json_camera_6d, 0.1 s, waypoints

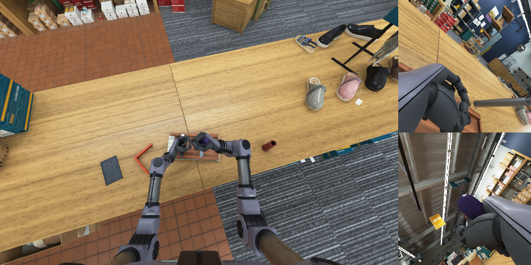R -36 67 598, -83 42 -37, -39 -91 -16, 0, tips 35 64 103, 21 39 66, 5 38 66, -11 34 62, -26 31 59. L -41 55 812, 96 -14 24, 25 83 -49, 0, tips 15 -41 108, 21 -50 109, 5 -44 67, -12 -42 59, -27 -39 54. Base. Head 0 69. Camera 1645, 0 -36 -93
{"right": {"position": [-0.036, 0.067, 0.598], "rotation": [0.404, -0.009, -0.915, -0.389, -0.906, -0.163], "gripper": 0.000, "thumb": [0.035, 0.064, 0.103], "index": [0.021, 0.039, 0.066], "middle": [0.005, 0.038, 0.066], "ring": [-0.011, 0.034, 0.062], "little": [-0.026, 0.031, 0.059]}, "left": {"position": [-0.041, 0.055, 0.812], "rotation": [0.136, -0.535, -0.834, 0.245, 0.834, -0.494], "gripper": 0.000, "thumb": [0.015, -0.041, 0.108], "index": [0.021, -0.050, 0.109], "middle": [0.005, -0.044, 0.067], "ring": [-0.012, -0.042, 0.059], "little": [-0.027, -0.039, 0.054]}, "base": [0.000, 0.000, 0.000], "head": [0.000, 1.200]}

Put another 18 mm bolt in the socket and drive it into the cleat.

{"right": {"position": [-0.036, 0.067, 0.598], "rotation": [0.401, -0.005, -0.916, -0.391, -0.906, -0.166], "gripper": 0.000, "thumb": [0.035, 0.065, 0.102], "index": [0.021, 0.045, 0.058], "middle": [0.006, 0.047, 0.057], "ring": [-0.011, 0.041, 0.054], "little": [-0.027, 0.040, 0.048]}, "left": {"position": [-0.040, 0.055, 0.812], "rotation": [0.082, -0.518, -0.851, 0.344, 0.817, -0.464], "gripper": 0.000, "thumb": [0.016, -0.044, 0.106], "index": [0.021, -0.048, 0.107], "middle": [0.005, -0.044, 0.066], "ring": [-0.012, -0.042, 0.059], "little": [-0.028, -0.039, 0.054]}, "base": [0.000, 0.000, 0.000], "head": [0.004, 1.200]}
